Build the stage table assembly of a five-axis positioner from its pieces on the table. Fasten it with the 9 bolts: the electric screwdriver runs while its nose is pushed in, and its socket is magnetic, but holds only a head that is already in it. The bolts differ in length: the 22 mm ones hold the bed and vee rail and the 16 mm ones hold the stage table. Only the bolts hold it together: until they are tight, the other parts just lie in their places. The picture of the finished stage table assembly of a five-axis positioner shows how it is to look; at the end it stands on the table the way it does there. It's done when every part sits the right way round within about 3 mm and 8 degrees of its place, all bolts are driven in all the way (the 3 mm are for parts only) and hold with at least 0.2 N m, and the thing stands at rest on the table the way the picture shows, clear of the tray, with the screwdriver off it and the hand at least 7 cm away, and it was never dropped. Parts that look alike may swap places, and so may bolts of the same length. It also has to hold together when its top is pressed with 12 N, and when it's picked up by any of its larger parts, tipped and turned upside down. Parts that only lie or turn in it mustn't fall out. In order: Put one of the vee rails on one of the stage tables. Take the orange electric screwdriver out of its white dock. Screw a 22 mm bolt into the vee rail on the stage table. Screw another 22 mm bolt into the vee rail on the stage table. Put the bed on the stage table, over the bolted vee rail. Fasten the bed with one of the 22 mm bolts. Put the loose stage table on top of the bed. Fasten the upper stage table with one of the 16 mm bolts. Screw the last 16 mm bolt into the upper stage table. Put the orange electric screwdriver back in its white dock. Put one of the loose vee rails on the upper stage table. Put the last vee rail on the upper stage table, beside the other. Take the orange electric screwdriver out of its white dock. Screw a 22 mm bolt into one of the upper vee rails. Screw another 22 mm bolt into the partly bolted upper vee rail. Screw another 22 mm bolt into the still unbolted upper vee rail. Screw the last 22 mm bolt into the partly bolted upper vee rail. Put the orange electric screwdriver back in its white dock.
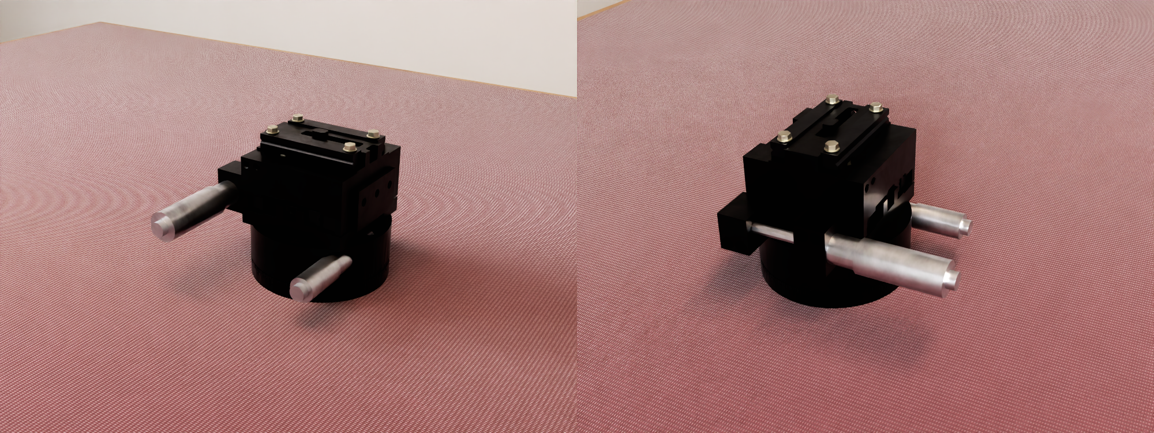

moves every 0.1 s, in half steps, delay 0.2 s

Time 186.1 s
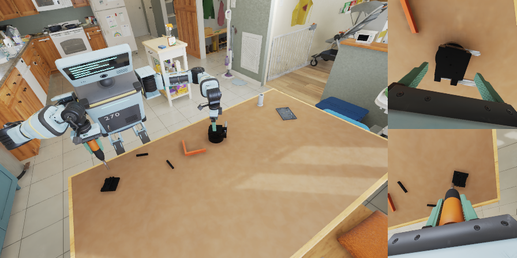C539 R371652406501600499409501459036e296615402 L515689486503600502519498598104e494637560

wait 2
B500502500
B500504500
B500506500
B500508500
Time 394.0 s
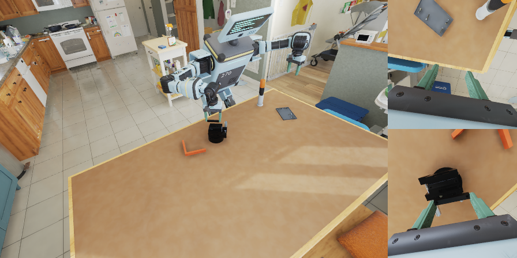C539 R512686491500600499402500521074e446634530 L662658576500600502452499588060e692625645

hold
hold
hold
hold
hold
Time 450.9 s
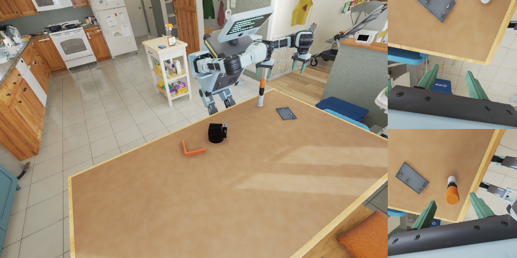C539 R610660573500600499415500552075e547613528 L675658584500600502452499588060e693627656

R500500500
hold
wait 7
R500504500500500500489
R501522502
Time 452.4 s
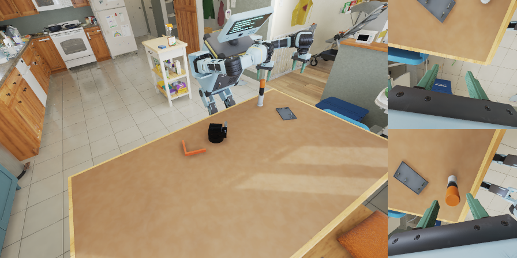C539 R610665574501600499415501552061e548616528 L675658584500600502452499588060e693627656

R501558502e503524498
R500548500
R500536500
R502520499
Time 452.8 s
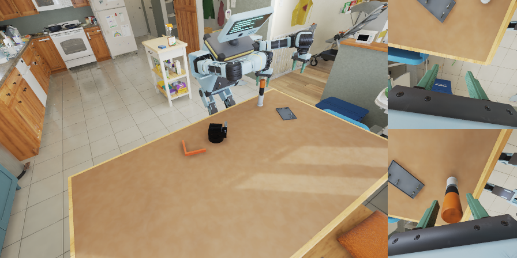C539 R611679574501600500415501552061e549622527 L675659584500600502452499588060e693627656

hold
hold
R500498500500500500460
R500500500500500500460
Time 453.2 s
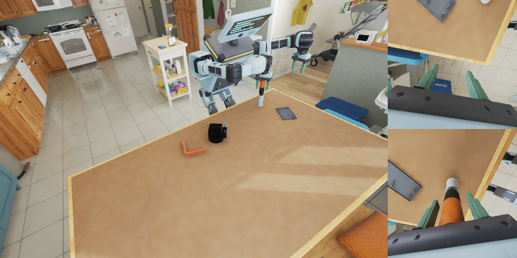C539 R611684574501600499415501552061e549625527 L675658584500600502452499588060e693627656

R500500500500500500460
R500500500500500500461
hold
hold
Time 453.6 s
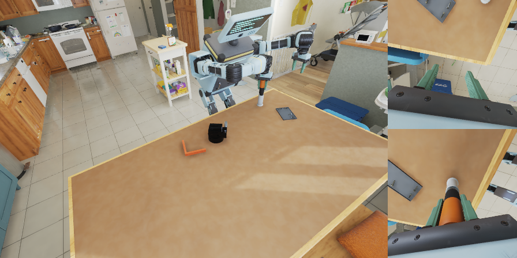C539 R611683574501600499415501552036e549625527 L675658584500600502452499588060e693627656

R498496501
R497478499
R497456499
R500440500
R503432501
R503422501
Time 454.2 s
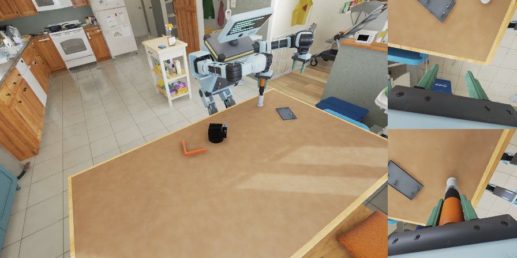C539 R611679574501600499415501552036e549623527 L675658584500600502452499588060e693627656

R501418502
R499428503e497458509
R498450501
R499474498
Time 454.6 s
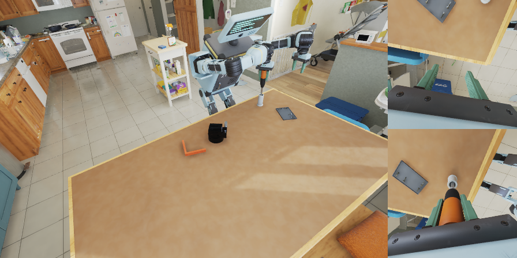C539 R611663574501600499415501552036e548615529 L675658584500600502452499588060e693627656

R500492500
hold
hold
hold
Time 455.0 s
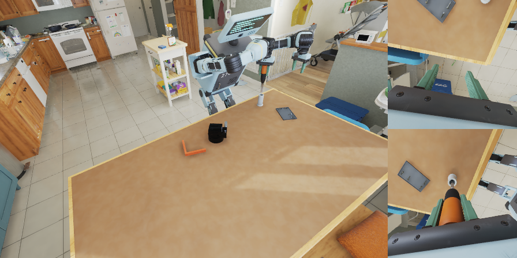C539 R611656574501600500415501552036e548611530 L675658584500600502452499588060e693627656

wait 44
R496496498500498500500
R485490484500490500500
R469484467500478500500
R452482448500468500500
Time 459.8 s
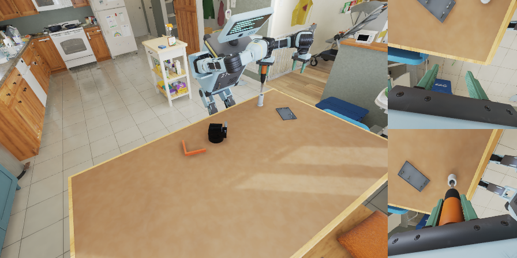C539 R610656574501600499414501551036e548611529 L675658584500600502452499588060e693627656

R439482435500462500500e428502458
R432486427500460500500e413486461 Le499494503
R431488426500458500500
R431490426498458501500e414506470
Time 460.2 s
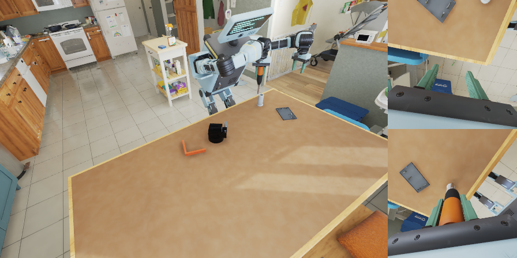C539 R599653561501600500404501527036e536611522 L675659584500600502452498588060e693627656

R430492424499458503500e414510474 Le500502500
R431488426501458502500e408494483
R430488428500458500500
R429494427498458501500e414512491
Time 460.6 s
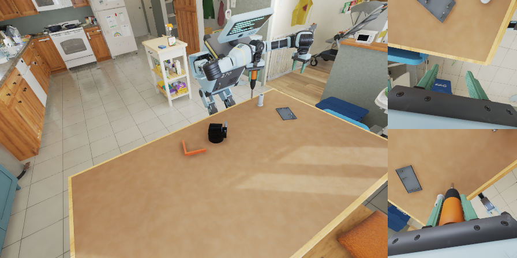C539 R583650545501600500400501495036e516612515 L675658584500600501452499588060e693627656

R431494426498458501500e413502499 Le500496500
R432494427500458500500e415498505
R429492427500456500500
R430496428498456501500
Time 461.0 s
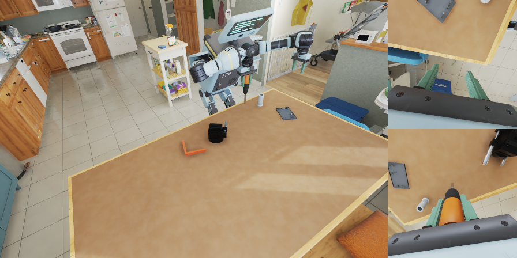C539 R568650528501600499407501464036e496613513 L675658584500600501452499588060e693627656

R432496427498454501500e432506513
R432496427501454502500e435496518
R432496427500452500500
R434498431498450501500
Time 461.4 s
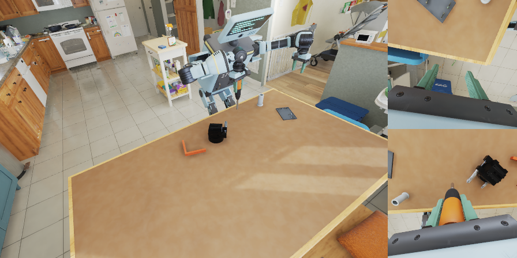C539 R552649512501600500425501434036e479615515 L675658584500600502452499588060e693626656

R439496435498450501500e462510510
R458496453500458500500 Le500496500
R478496474500470500500e487502506
R492502491498484501500
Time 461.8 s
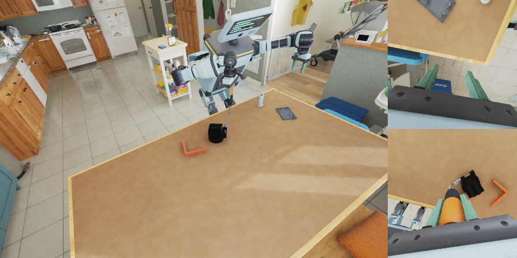C539 R538648497501600500453501412036e468618518 L675658584500600501452499588060e693625657

R499492498497494499500
hold
hold
hold
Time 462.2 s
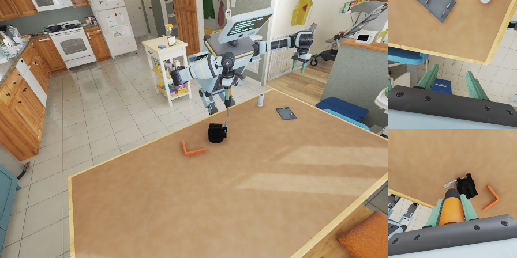C539 R536649495501600499464500407036e467618519 L675658584500600502452499588060e693627656

B500497500
B500491500
B500484500
B499477500
B499472500
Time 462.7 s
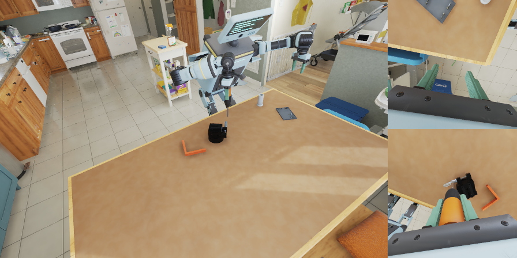C539 R535649495501600499463500407036e465618518 L674659584500600502452499588060e692627655

B499469500
B500469500
B500471500
B499475500
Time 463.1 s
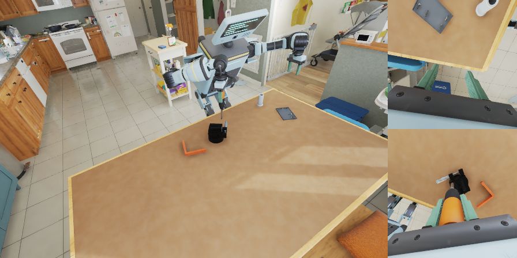C539 R524649489501600499463500407036e455618513 L663658578500600502452499588060e682627650

B499480500
B500487501
hold
hold
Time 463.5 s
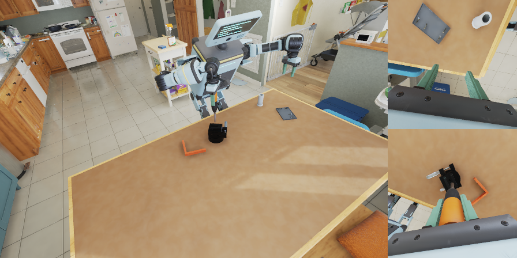C539 R514649483501600500463500407036e445618507 L653658573500600502452499588060e671627645

hold
R501496502
hold
hold
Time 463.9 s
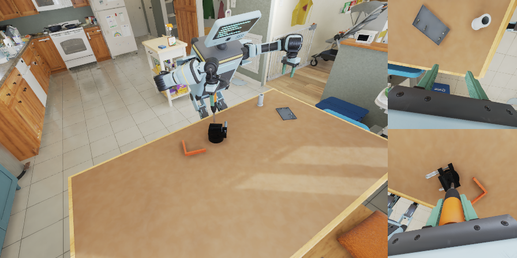C539 R514649483501600499464500407036e444618507 L652659573500600502452499588060e670627644

hold
hold
hold
hold
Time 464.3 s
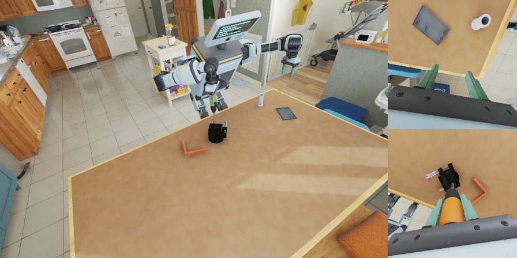C539 R513649483501600499464500407036e444618507 L652658572500600502452499588060e670627644

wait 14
L500502500
L502516489500506500500
L503536475500514500500
L505562463500520500500
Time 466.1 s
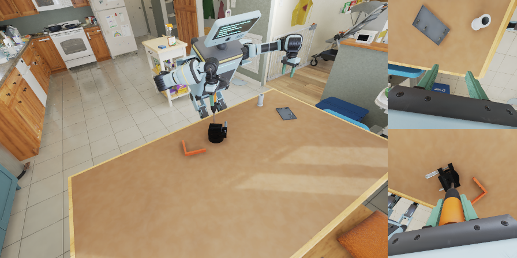C539 R513649483501600499464500407036e444618507 L652659572500600502452499588060e670627644

L506584458500524500460
L504592455500524500460
L505594452500524500462
L505598456499524498500e496528464
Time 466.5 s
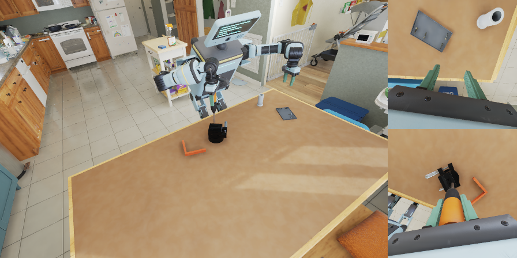C539 R513649483501600499464500407036e444618507 L653674564500600502467498594048e671631639

L503600460497524499500
L502596463497522499500
L502592466497522499500
L501576476500518500500
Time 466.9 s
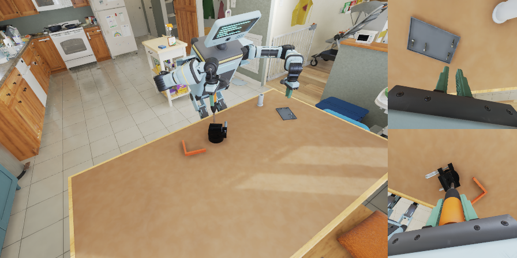C539 R513649483501600499464500407036e444618507 L654696554500600502485498599017e670638631

L502558484500514500500
L501532490497508499500
L501510497
hold
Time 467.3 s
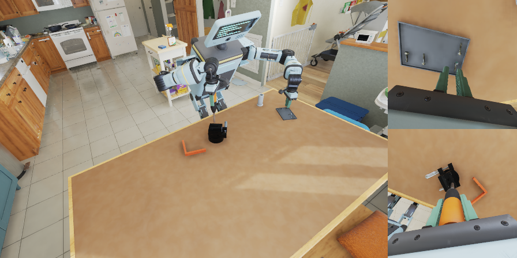C539 R513649483501600499464500407036e444618507 L654711549501600502497498600017e668646625

L501500502500500500500
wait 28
L500500500500500500492
R509486506502500496500 L499508506500498500500
R523472514505500490500 L499522513500494500500e501500509
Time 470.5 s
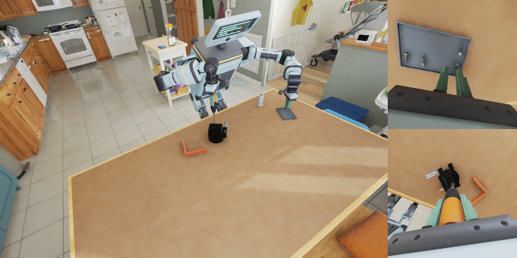C539 R513649483501600499464500407036e444618507 L654712549501600501498499600017e668646625

R544476528510500482500 L500522512500494500500
R564492540514500474500
R559512536514500474500 L500506500
R541522526510500479500 L501506497
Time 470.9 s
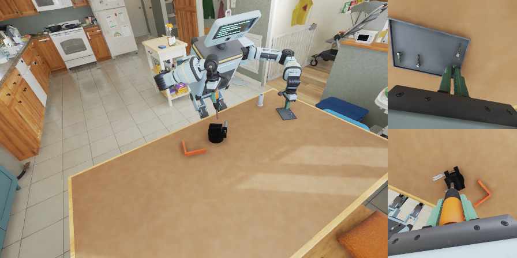C539 R519645486509600504464507407036e445617506 L654715551501600501495499600008e668647626

R521518515507502488500 L499506498
L500502500
R501498502
L500500500500500500492
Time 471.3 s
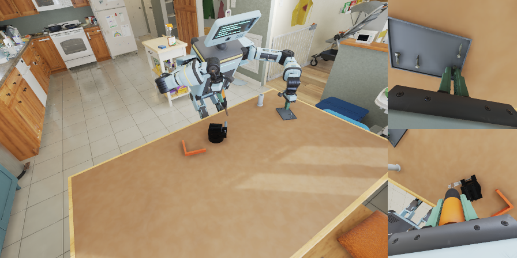C539 R528649492524596512465520408036e446621505 L654716551501600501494499600008e668647625

L500500500
hold
hold
hold
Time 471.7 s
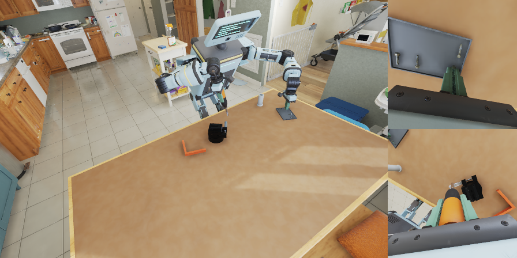C539 R529649492524596512465520408036e446621505 L654716551501600501494499600003e668647625

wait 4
L493486497499498503500
L483468492498498504500
L455458479493496512500
L421458465490492521500
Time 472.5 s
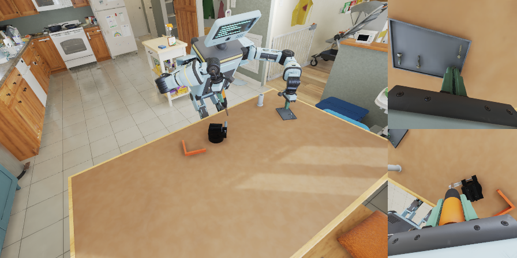C539 R529649492524596512465520408036e446621505 L653714550500600501494499600003e668647625

L405464459489490524500
L404470457490490525500e493502471
L403474456488490526500
L399474453488490526500
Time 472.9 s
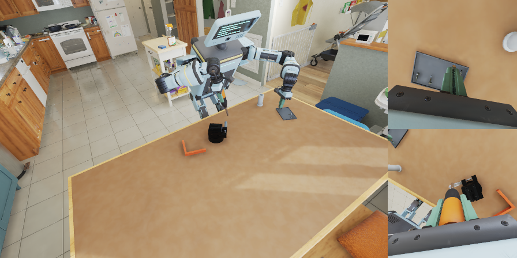C539 R528649492524596512465520408036e446621505 L636706543485599493487505599003e667647622

L396476453490490525500
L394480454490490525500e481514460
L397482455490490525500
L398482456490492525500
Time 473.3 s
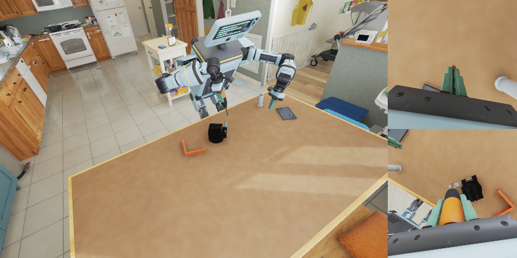C539 R529649492524596512465520408036e446621505 L613700532467593484478509597003e664649614

L398480456491492527500
L400476455491492527500e471520459
L398476456491490527500
L397476459491490527500
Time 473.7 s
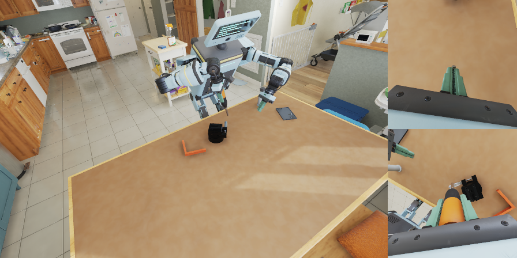C539 R529649492524596512465520408036e446621505 L591696522451584475470510595003e658654604

L397478459492492529500
L398478456492492529500e456528457
L399480453491492530500
L401482454491494530500
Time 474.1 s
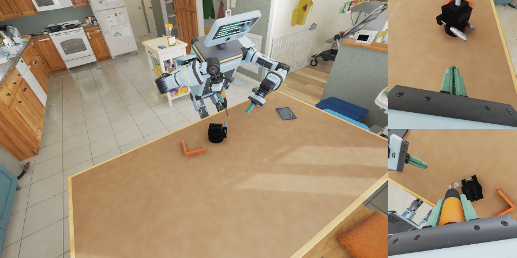C539 R529649492524596512465520408036e446621505 L568691513436570468462508592003e650660594

L404486455493494530500e443534463
L407488455493492530500
L423492462494494528500
L444496472495496525500
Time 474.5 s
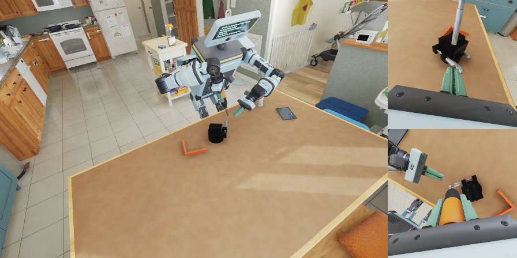C539 R529649492524596512465520408036e446621505 L546687503424552461456503590003e638667585

L470500483496496517500
hold
L500500500
hold
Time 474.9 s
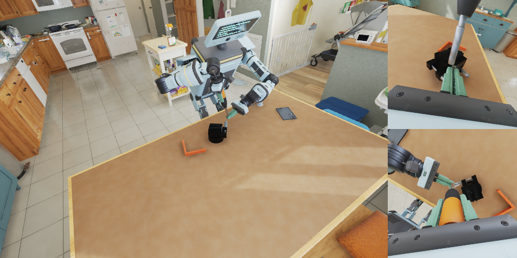C539 R528649492524596512465520408036e446621505 L535687498418538457453498588003e627674582

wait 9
R497502502
R490510506
R488512508
R493508504 L498498501
